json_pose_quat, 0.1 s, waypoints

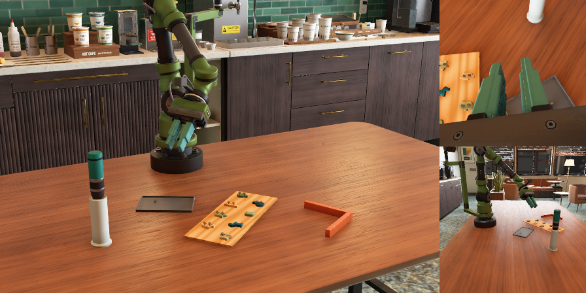R 141 -345 187, -13 -73 -67, -99 9 9, 21. Camera 664 -1599 605, -29 91 -30, 95 31 0
{"arm": {"position": [0.141, -0.345, 0.187], "rotation": [0.327, 0.631, -0.660, 0.242], "gripper": 0.021}}

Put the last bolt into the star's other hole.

{"arm": {"position": [0.089, -0.328, 0.116], "rotation": [0.126, 0.712, -0.684, 0.100]}}
